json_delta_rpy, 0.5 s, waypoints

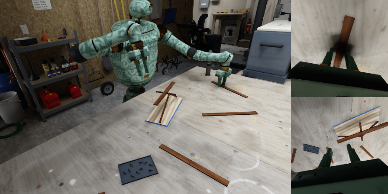R 459 -298 283, 25 3 -97, -18 98 -1, 46. L 607 357 16, 0 0 -100, 31 95 0, 36. Base. Camera 1084 -865 601, -65 59 -48, 69 72 -6

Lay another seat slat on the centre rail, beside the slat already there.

{"right": {"position": {"x": 0.0, "y": -0.1, "z": 0.0}}, "left": {"position": {"x": 0.3, "y": 0.4, "z": -5.4}}, "base": {"forward": 0.1, "left": 0.1, "turn_left": 0.0}}
